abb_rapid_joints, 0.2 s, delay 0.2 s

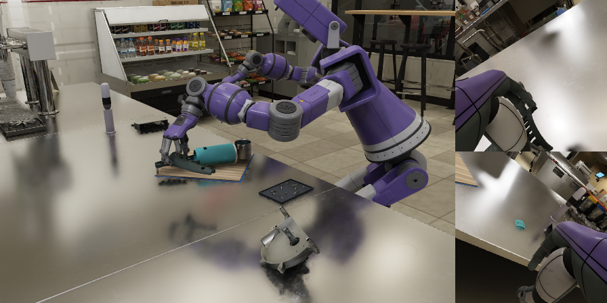R joints 63 64 -14 110 73 -69 -4, 543 -311 121, 13 1 -99, 87 49 12, 16, tips 15 25 125, 15 69 125, 6 44 74, -10 40 66. L joints 99 56 -54 89 37 -100 79, 598 421 108, 0 2 -100, -49 -87 -1, 56, tips 14 -9 125, 24 -83 125, 7 -78 125, -10 -43 56. Torso joints 302. Base. Camera 244 1593 572, 15 -93 -34, -99 -15 -2
T_ROB_R: MoveAbsJ [63.2,63.7,-13.7,109.6,72.8,-69.3,-4.3], vmax, fine, tool0;
T_ROB_R: g_MoveTo 15.9;
T_ROB_R: Set_thumb [15.3,25.2,124.5];
T_ROB_R: Set_index [15.1,68.5,125.1];
T_ROB_R: Set_middle [6.5,43.6,74.3];
T_ROB_R: Set_ring [-10.0,40.4,65.9];
T_ROB_L: MoveAbsJ [98.9,55.7,-54.1,89.2,36.6,-100.0,79.3], vmax, fine, tool0;
T_ROB_L: g_MoveTo 56.4;
T_ROB_L: Set_thumb [14.5,-8.7,124.6];
T_ROB_L: Set_index [23.6,-82.5,125.4];
T_ROB_L: Set_middle [6.6,-77.5,125.1];
T_ROB_L: Set_ring [-9.9,-42.8,55.6];
Set_torso [302.3];
Set_base [0.0,0.0,0.0];

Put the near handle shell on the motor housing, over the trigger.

T_ROB_R: MoveAbsJ [63.2,63.7,-13.7,109.7,72.8,-69.3,-4.2], vmax, fine, tool0;
T_ROB_R: Set_thumb [15.4,24.9,124.2];
T_ROB_R: Set_index [14.9,68.2,125.1];
T_ROB_R: Set_middle [6.4,43.7,74.5];
T_ROB_R: Set_ring [-10.0,40.4,65.3];
T_ROB_L: MoveAbsJ [94.8,61.8,-52.0,99.4,44.8,-85.3,59.6], vmax, fine, tool0;
T_ROB_L: g_MoveTo 41.3;
T_ROB_L: Set_thumb [15.7,-31.6,122.3];
T_ROB_L: Set_index [22.4,-70.6,124.4];
T_ROB_L: Set_middle [6.8,-67.6,122.2];
T_ROB_L: Set_ring [-9.9,-42.9,55.6];
Set_base [0.2,-0.1,0.0];
